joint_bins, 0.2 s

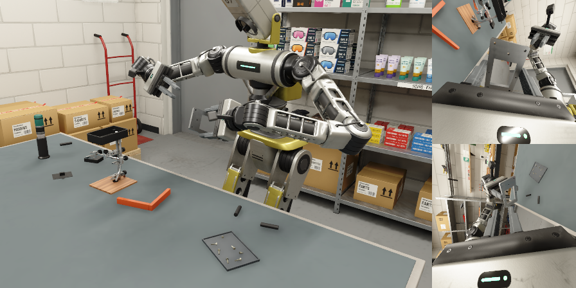R joints 55 54 -48 114 -53 53 -164, 400 -59 353, 0 96 -28, 41 -26 -87, 20. L joints 34 55 -33 109 -54 62 0, 402 114 284, 0 -95 -31, -47 -27 84, 69. Torso joints 429. Base. Camera 1102 949 595, -63 -71 -33, -75 66 2

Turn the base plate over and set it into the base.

86 111 169 120 128 140 104 46 133 116 125 128 126 122 133 136 127 128 128 128
